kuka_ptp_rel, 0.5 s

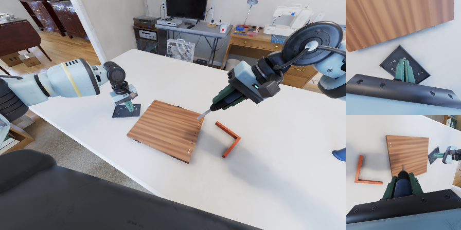R joints 127 38 -84 102 -70 71 -117, 509 -67 991, 0 50 -87, 0 87 50, 32. L joints 114 53 -93 88 88 -79 86, 559 340 804, 0 -5 -100, -77 63 -3, 2. Torso joints 359. Base. Head 14 50. Camera 205 19 1255, 62 16 -77, 24 -97 0

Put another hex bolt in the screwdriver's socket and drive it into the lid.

R: PTP_REL {A1 0.04, A2 0.01, A3 0.03, A4 0.05, A5 0.00, A6 0.02, A7 0.05}
R: GRIP(0.0)
L: PTP_REL {A1 -2.92, A2 -2.41, A3 4.90, A4 7.22, A5 9.98, A6 9.27, A7 20.51}
L: GRIP(0.0)
